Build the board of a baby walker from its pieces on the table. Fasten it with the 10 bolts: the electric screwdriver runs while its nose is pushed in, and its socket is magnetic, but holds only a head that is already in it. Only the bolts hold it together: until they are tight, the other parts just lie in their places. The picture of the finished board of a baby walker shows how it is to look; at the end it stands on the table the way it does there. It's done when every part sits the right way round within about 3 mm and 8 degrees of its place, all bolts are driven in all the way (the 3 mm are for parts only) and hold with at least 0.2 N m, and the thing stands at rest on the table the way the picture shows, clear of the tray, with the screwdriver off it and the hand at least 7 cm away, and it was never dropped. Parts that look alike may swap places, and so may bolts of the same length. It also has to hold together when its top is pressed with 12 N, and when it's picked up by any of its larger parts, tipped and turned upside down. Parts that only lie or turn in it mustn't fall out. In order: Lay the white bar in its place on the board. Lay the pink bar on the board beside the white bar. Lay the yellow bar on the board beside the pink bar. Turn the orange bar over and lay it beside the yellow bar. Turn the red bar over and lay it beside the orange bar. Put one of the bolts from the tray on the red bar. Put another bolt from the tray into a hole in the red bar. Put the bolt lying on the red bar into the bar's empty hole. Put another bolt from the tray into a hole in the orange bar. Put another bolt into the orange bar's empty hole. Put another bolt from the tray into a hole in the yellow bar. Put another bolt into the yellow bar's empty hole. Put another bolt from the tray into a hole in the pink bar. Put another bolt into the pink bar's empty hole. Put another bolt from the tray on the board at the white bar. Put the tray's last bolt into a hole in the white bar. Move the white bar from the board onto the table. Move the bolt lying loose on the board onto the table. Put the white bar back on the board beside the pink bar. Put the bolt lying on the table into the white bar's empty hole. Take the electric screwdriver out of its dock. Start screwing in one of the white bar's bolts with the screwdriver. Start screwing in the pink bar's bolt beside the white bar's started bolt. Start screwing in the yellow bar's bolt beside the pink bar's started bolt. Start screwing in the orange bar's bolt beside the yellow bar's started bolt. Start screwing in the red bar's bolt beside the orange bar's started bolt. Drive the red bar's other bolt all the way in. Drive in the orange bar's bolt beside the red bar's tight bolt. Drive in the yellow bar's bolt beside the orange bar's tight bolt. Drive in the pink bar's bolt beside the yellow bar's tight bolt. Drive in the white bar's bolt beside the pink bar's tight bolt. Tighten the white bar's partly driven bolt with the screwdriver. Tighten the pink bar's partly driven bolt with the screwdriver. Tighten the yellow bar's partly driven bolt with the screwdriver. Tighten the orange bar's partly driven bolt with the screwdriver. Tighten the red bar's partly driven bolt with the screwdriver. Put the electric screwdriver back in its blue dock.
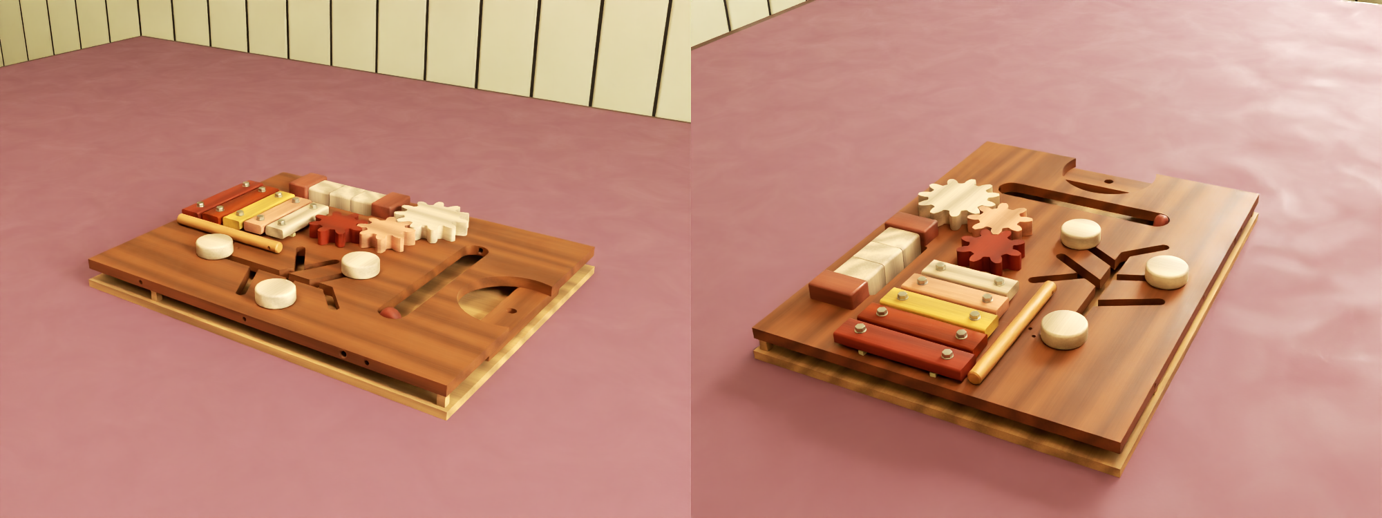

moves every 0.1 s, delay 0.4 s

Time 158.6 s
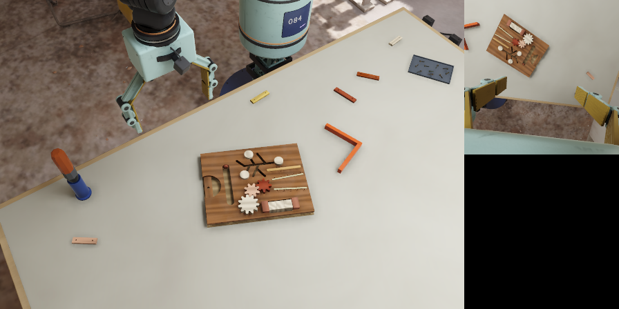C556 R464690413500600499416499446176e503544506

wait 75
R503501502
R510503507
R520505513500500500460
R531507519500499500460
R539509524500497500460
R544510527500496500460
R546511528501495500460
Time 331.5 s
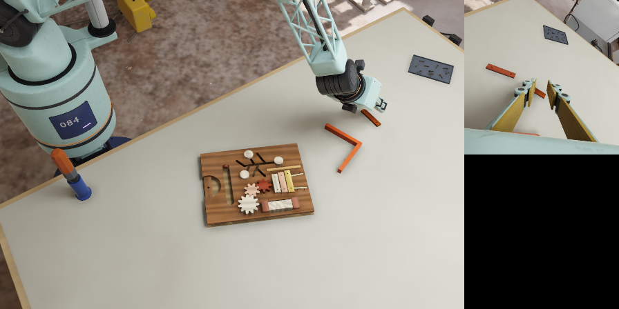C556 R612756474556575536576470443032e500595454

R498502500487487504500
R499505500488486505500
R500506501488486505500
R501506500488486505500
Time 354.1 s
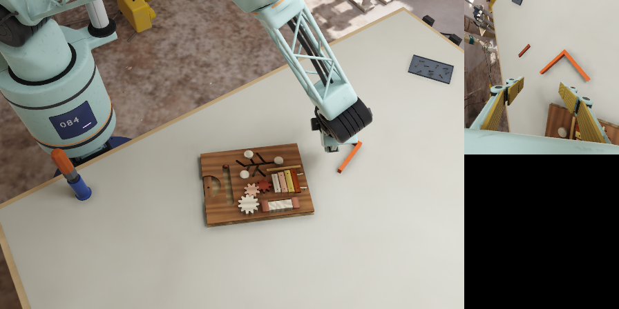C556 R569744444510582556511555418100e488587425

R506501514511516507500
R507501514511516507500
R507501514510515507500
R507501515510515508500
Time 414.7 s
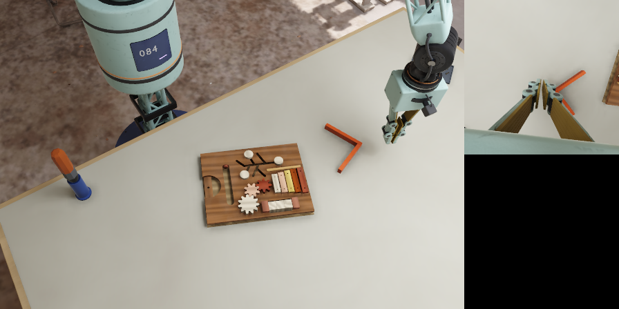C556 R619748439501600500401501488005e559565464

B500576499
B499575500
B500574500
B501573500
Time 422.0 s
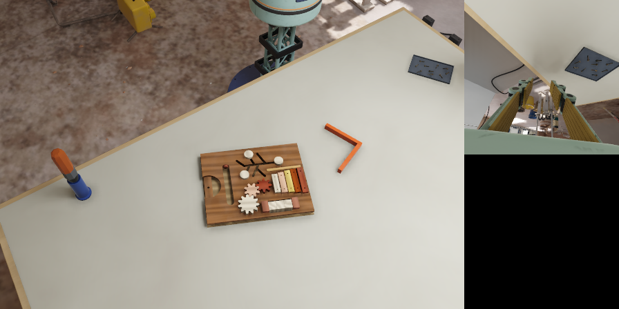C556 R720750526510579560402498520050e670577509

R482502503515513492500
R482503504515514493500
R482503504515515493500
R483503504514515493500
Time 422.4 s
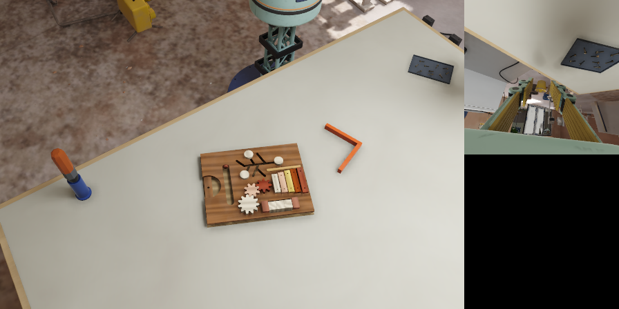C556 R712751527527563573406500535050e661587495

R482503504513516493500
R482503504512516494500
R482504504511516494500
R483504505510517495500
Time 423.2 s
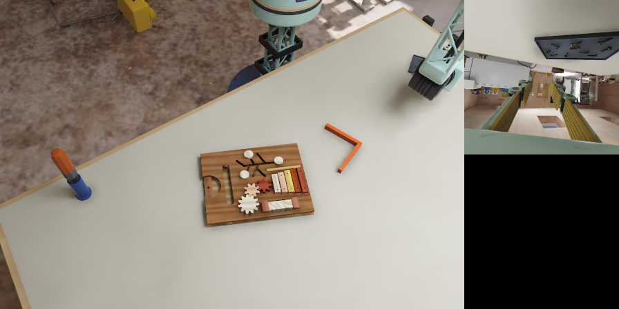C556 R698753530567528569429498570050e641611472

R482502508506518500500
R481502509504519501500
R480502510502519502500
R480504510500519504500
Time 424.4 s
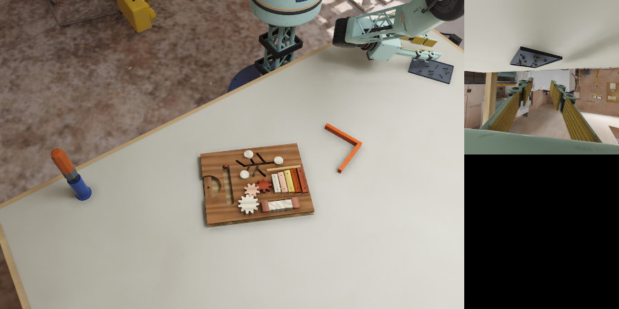C556 R674758540596528505498492600050e631646465

R501508501
hold
hold
hold
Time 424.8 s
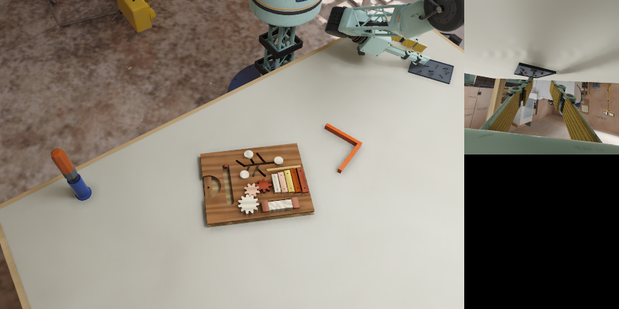C556 R668764542593536495506499600050e635656468

hold
hold
hold
hold
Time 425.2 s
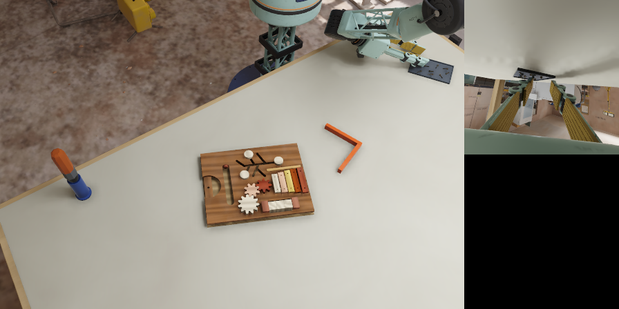C556 R668767542593536495506500600050e635658469

hold
hold
hold
hold
hold
R500500500500500500463
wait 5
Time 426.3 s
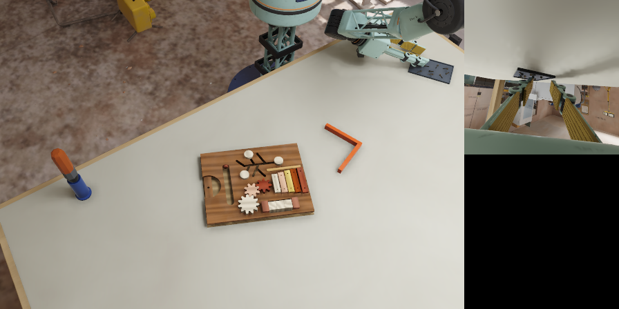C556 R668767542593536495506500600044e635658469

hold
R500501499
R501503499
R501504498
R501504498
R501503499500501501500
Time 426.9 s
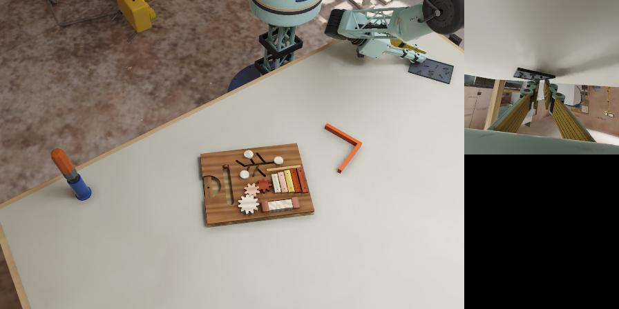C556 R668767542593536495506500600013e635658469

R501502500
R501501500
R500501499
hold
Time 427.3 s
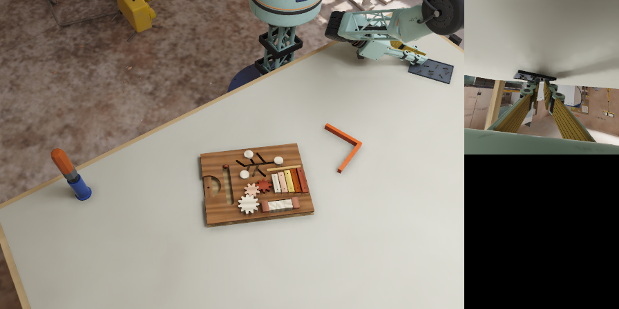C556 R668768541593536495506500600013e635658469

R500501500500500500494
R500501500500500500494
R500501500500500500494
hold
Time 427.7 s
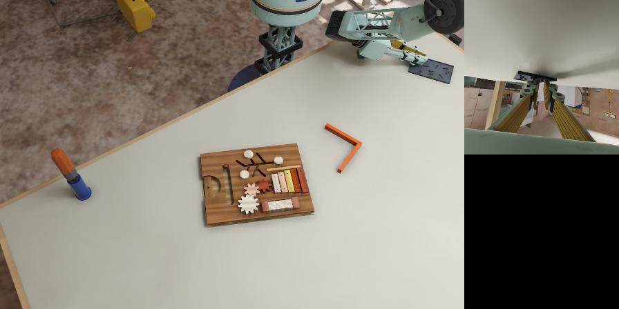C556 R669769541593537494506500600013e636658469

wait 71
R500500500
R500493500
R498483498
R491473491500500502500
R482468481501500503500
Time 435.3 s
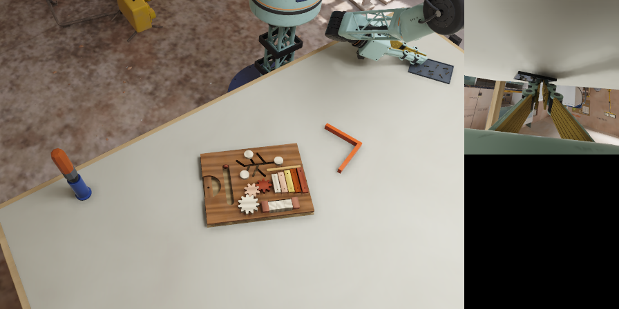C556 R669769541593537494506500600006e636659469

R473471472503500505500
R466478466504499507500
R463485464505499510500
R463489462505500512500
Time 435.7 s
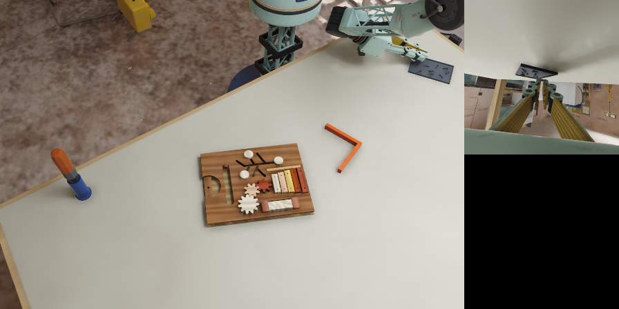C556 R667763540592538494507500600006e634652467

R465492461506500514500
R464495459506500516500
R462496458506501517500
R461497459506501517500
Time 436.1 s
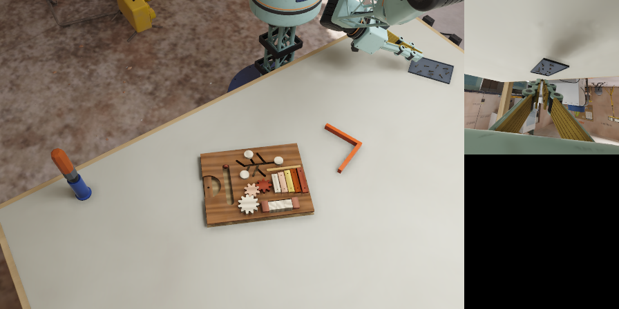C556 R654753527588546494508497600006e608628454

R461497459505502517500
R462497458505502518500
R463497458505502518500
R463497457504503518500
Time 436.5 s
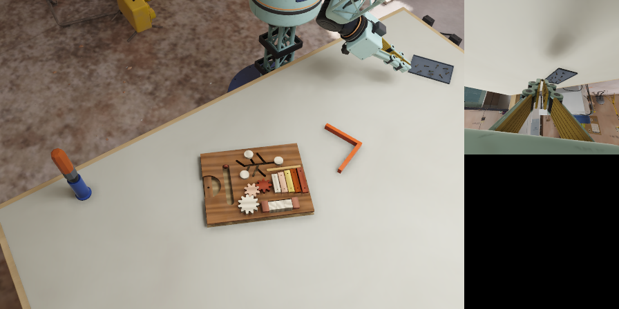C556 R640750511579562497511491599006e586597453

R462498457503503518500
R461499458503503518500
R461500458503503518500
R463500457503504518500
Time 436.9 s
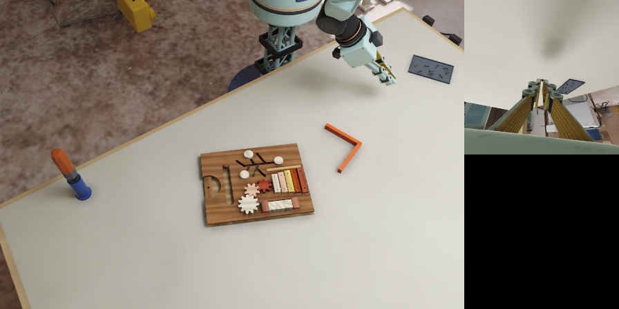C556 R624749495565576500516486598006e575572459

R466499459503504517500
R468499463502503516500
R472499467501503514500
R476499472500503513500
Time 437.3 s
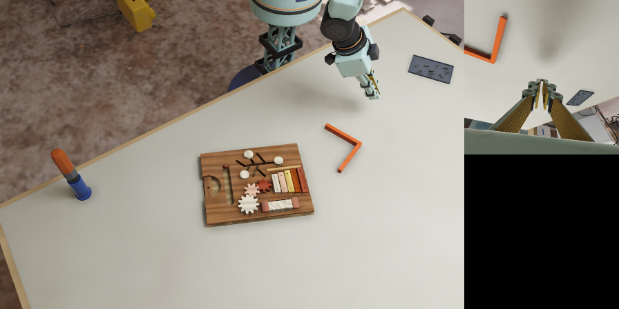C556 R608748478548587503523484596006e569556466

R480500476500502511500
R483500479500502510500
R485500480500502509500
R486500482499502508500
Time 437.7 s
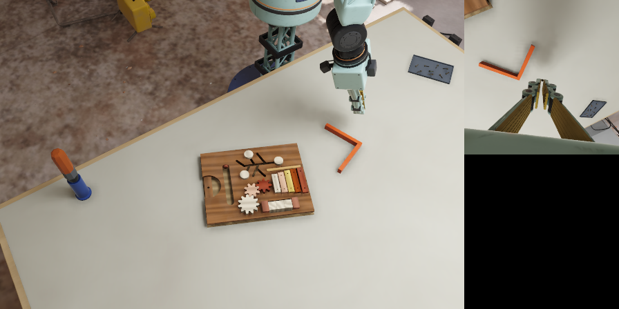C556 R596748465533594505529484594006e568550469

R486500482499501507500
R485501481500501507500
R485500481500502507500
R485501482500502508500
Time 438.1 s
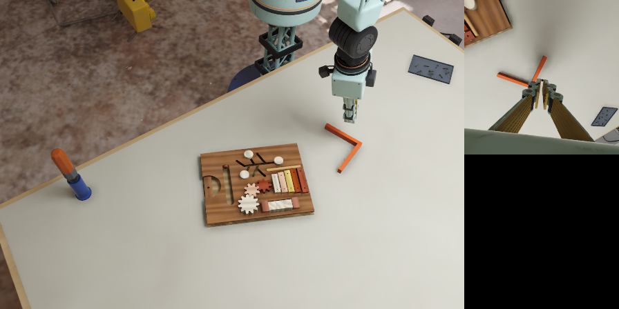C556 R588747455521598506535487593006e569549470

R484500482500502508500
R482500480500502509500
R478500478501502510500
R475499473500502511500
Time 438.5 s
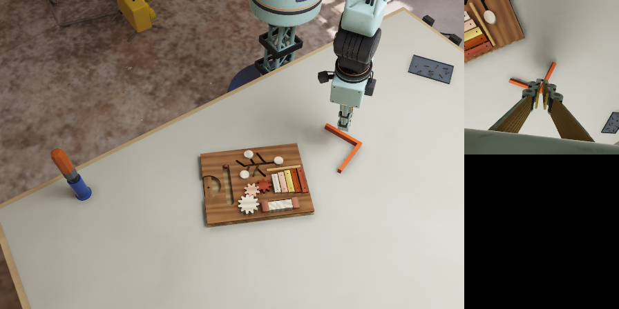C556 R583747448514599506537489592006e569549470

R471501467500503512500
R467504463500503513500
R466507461500502512500
R465510463499501510500
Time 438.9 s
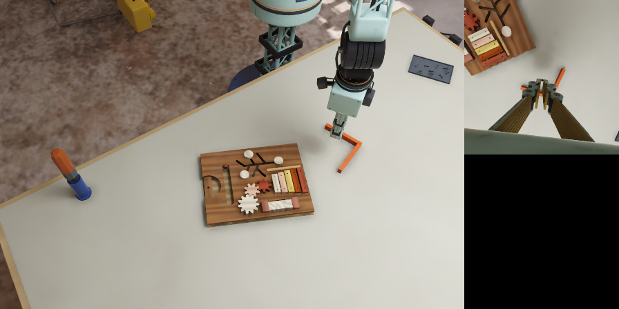C556 R576747441505600507540492591006e569550469

R470512470499501508500
R478517479
R487519487
R494517494
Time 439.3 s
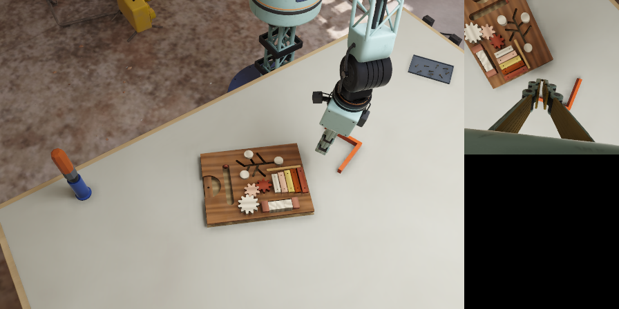C556 R563748426490599509545496589006e567557465

R499511498
hold
hold
R500500500499500501500
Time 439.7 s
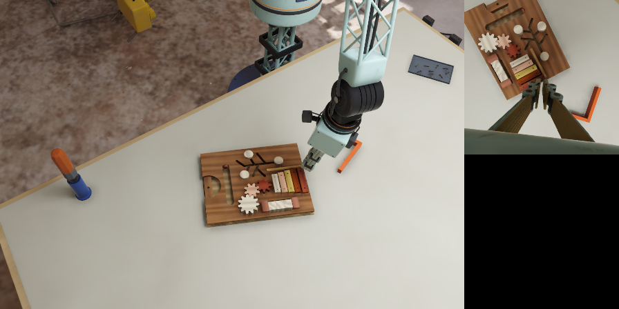C556 R554753417484598510546498589006e564566460

R500501500
hold
hold
hold
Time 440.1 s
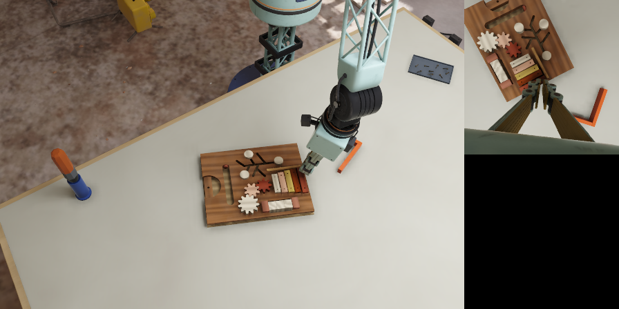C556 R553757416483598509546500589006e564568459

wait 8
R500501500
R500501499501500500500
R500501499
R500501500
R500501500
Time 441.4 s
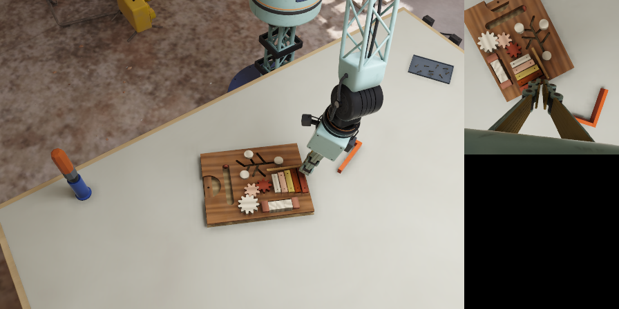C556 R553757416483598508546501589006e565568459

R500501500
R500501500
R500501500
hold
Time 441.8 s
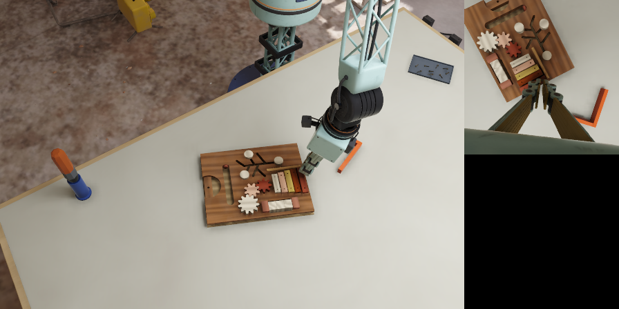C556 R553758416483598509546500589006e565569459

hold
R500500500
hold
R500501500
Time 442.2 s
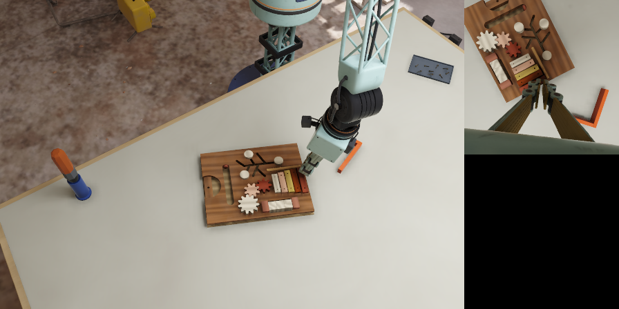C556 R553758416483598509546500589006e565569459

hold
hold
hold
R500501500
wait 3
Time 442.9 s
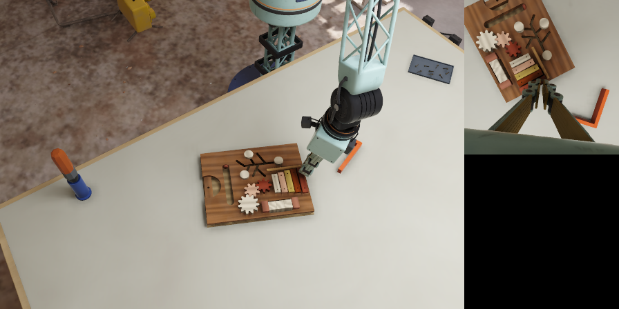C556 R553759416483598509546500589006e565570459

R500501500
hold
hold
R500502500
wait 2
